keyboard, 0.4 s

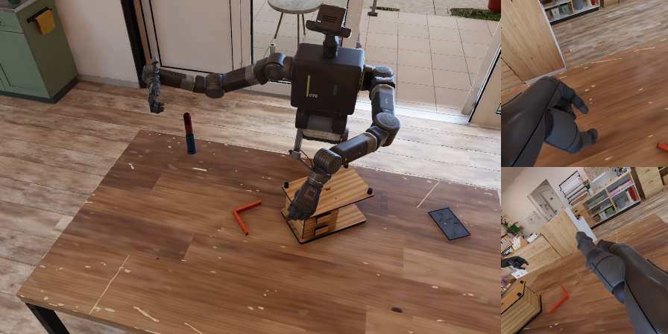R -356 998 1460, 81 30 -50, -49 -10 -87, 0, tips 64 96 80, 23 80 105, 5 84 111, -13 78 106, -32 69 91. L 123 1063 898, -40 91 12, 26 0 96, 15, tips 15 -26 125, 15 -68 126, 7 -43 74, -10 -41 66, -21 -39 59. Base. Camera 2065, -1 69 73, 100 1 0

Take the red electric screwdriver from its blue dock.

R> d2 f67 w15 k10 e2 l13
